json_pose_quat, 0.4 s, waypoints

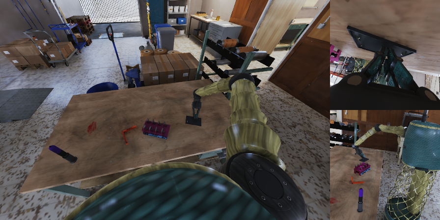R 586 -602 796, -63 44 -64, -57 -82 0, 6. Base. Head -27 47. Camera 122 -38 1614, 61 -31 -73, -45 -89 0
{"arm": {"position": [0.586, -0.602, 0.796], "rotation": [0.127, -0.865, 0.270, 0.404], "gripper": 0.006}, "base": [0.000, 0.000, 0.000], "head": [-0.471, 0.819]}

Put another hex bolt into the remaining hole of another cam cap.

{"arm": {"position": [0.600, -0.495, 0.866], "rotation": [0.100, -0.885, 0.388, 0.236], "gripper": 0.007}}
